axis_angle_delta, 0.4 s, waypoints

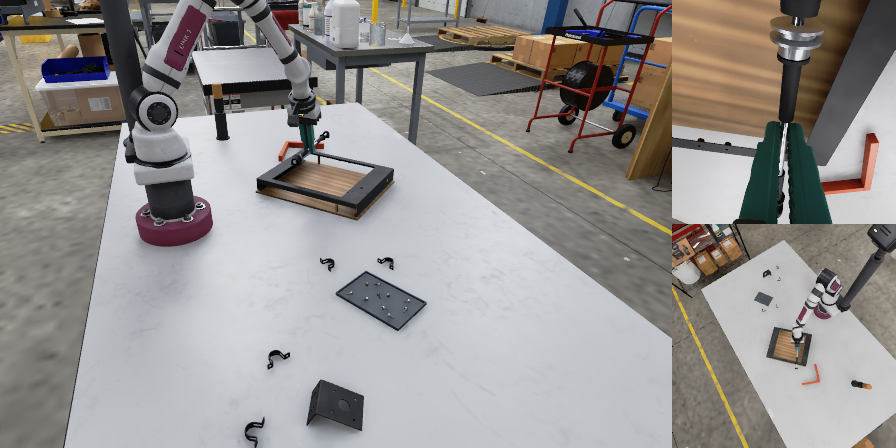R 381 160 100, 18 28 -94, -78 63 4, 6. Camera 53 -998 575, 29 81 -52, 94 -33 1

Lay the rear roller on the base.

position: 1.4 -6.7 -0.7; rotation: -0.15 -0.25 -0.96 7.1; gripper: 0.5
